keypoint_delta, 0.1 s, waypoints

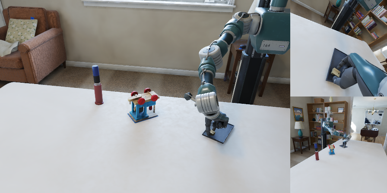R 302 640 792, 0 100 0, 74 0 67, 14, tips 15 27 124, 15 67 125, 7 43 74, -10 40 66, -21 39 60. Base. Camera 662, 1 51 86, 100 -1 0

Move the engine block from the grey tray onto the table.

R500502500503500503497500497t500500500i499501500m500500501r500500500l500500500 B500499500
